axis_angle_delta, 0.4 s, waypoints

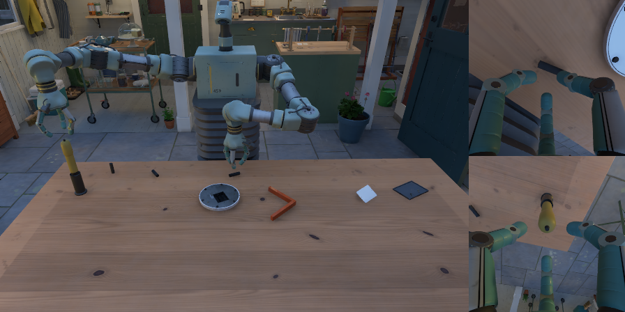R 484 -595 1041, 0 0 -100, -26 -97 0, 62, tips 0 -39 147, 34 19 146, -34 19 147. L 373 35 821, -1 0 -100, 98 -21 -1, 33, tips 0 24 146, 21 -12 147, -21 -12 146. Base. Camera 1532 41 1545, -86 -1 -51, 0 100 -1

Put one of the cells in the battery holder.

right position: 0.0 0.0 0.0; gripper: 6.2; thumb: 0.0 0.0 0.0; index: 0.0 0.0 0.0; middle: 0.0 0.0 0.0
left position: -0.4 0.0 -0.1; rotation: 0.00 0.00 1.00 35.6; gripper: 3.4; thumb: 0.0 0.1 0.0; index: 0.1 0.0 0.0; middle: -0.1 0.0 0.0
base: 0.0 0.0 0.0
